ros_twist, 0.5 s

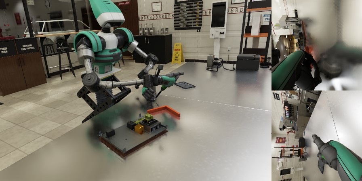R 597 -40 181, -16 96 22, 81 26 -53, 0, tips 66 95 80, 22 47 77, 5 45 77, -12 43 75, -29 45 75. L 495 -105 3, 75 0 -66, 0 100 0, 0, tips 18 -39 107, 20 -51 108, 7 -44 65, -10 -42 58, -22 -41 53. Base. Camera 1034 -1159 484, -51 80 -32, 85 52 -6

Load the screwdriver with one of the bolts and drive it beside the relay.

right_twist: {linear: {x: -0.011, y: -0.016, z: -0.016}, angular: {x: 0.00, y: 0.00, z: 0.00}}
right_gripper: {position: 0.000}
right_thumb: {thumb_x: 0.000, thumb_y: 0.000, thumb_z: 0.000}
right_index: {index_x: 0.000, index_y: 0.000, index_z: 0.000}
right_middle: {middle_x: 0.000, middle_y: 0.000, middle_z: 0.000}
right_ring: {ring_x: 0.000, ring_y: 0.000, ring_z: 0.000}
right_little: {little_x: 0.000, little_y: 0.000, little_z: 0.000}
left_twist: {linear: {x: -0.001, y: 0.001, z: 0.001}, angular: {x: 0.00, y: 0.00, z: 0.00}}
left_gripper: {position: 0.000}
left_thumb: {thumb_x: 0.000, thumb_y: 0.000, thumb_z: 0.000}
left_index: {index_x: 0.000, index_y: 0.000, index_z: 0.000}
left_middle: {middle_x: 0.000, middle_y: 0.000, middle_z: 0.000}
left_ring: {ring_x: 0.000, ring_y: 0.000, ring_z: 0.000}
left_little: {little_x: 0.000, little_y: 0.000, little_z: 0.000}
cmd_vel: {linear: {x: 0.000, y: 0.000}, angular: {z: 0.000}}
